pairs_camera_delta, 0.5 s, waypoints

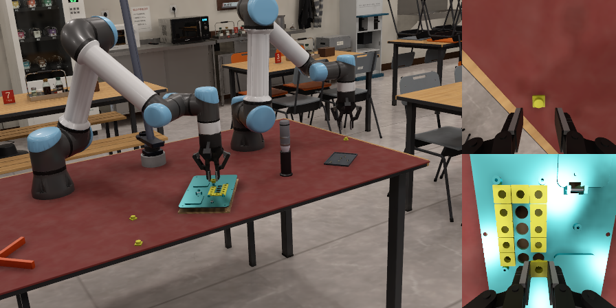R -62 68 1801, 6 95 30, -99 3 12, 19. L 502 -130 2289, 7 95 30, -99 2 14, 36. Camera 1427, -6 -95 -30

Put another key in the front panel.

R: position x=+0 y=-1 z=+0 rotation rx=+0.0 ry=+0.0 rz=+0.0 grip=-5 | L: position x=+1 y=+14 z=+15 rotation rx=+0.4 ry=+0.0 rz=-0.1
